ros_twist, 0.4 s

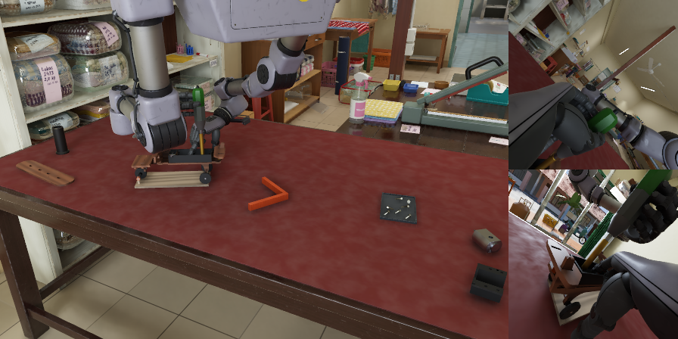R 434 -56 829, -12 42 -90, -24 87 44, 71, tips 15 -12 123, 26 105 125, 5 44 74, -11 40 66, -27 38 59. L 394 -36 1022, -49 -87 0, -87 49 -4, 27, tips 15 -24 124, 22 -66 125, 5 -66 125, -12 -66 122, -31 -62 109. Base. Camera -769 480 1391, 77 -47 -43, -53 -85 -1

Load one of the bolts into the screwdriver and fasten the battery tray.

right_twist: {linear: {x: 0.000, y: 0.000, z: 0.000}, angular: {x: 0.00, y: 0.00, z: 0.00}}
right_gripper: {position: 0.071}
right_thumb: {thumb_x: 0.000, thumb_y: 0.000, thumb_z: 0.000}
right_index: {index_x: 0.000, index_y: 0.000, index_z: 0.000}
right_middle: {middle_x: 0.000, middle_y: 0.000, middle_z: 0.000}
right_ring: {ring_x: 0.000, ring_y: 0.000, ring_z: 0.000}
right_little: {little_x: 0.000, little_y: 0.000, little_z: 0.000}
left_twist: {linear: {x: 0.000, y: -0.001, z: -0.022}, angular: {x: 0.00, y: 0.00, z: 0.00}}
left_gripper: {position: 0.012}
left_thumb: {thumb_x: 0.000, thumb_y: 0.000, thumb_z: 0.000}
left_index: {index_x: 0.000, index_y: 0.000, index_z: 0.000}
left_middle: {middle_x: 0.000, middle_y: 0.000, middle_z: 0.000}
left_ring: {ring_x: 0.000, ring_y: 0.000, ring_z: 0.000}
left_little: {little_x: 0.000, little_y: 0.000, little_z: 0.000}
cmd_vel: {linear: {x: 0.000, y: 0.000}, angular: {z: 0.000}}
